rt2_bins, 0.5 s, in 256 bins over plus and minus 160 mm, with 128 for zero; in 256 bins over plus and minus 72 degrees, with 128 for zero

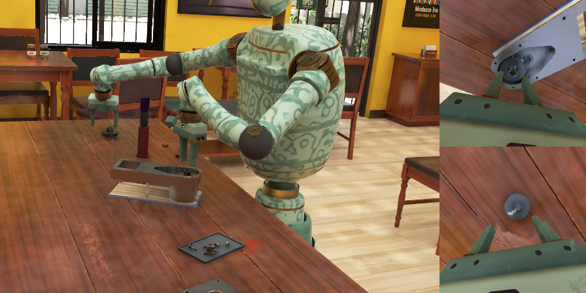R 494 -578 820, -11 -23 -97, -91 43 0, 80. L 399 93 885, -1 0 -100, 25 -97 0, 40. Base. Camera 1018 1610 1423, -41 -87 -29, -91 41 8

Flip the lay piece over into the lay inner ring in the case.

0 118 119 128 141 127 163 159 128 128 128 128 128 128 163 128 128 128
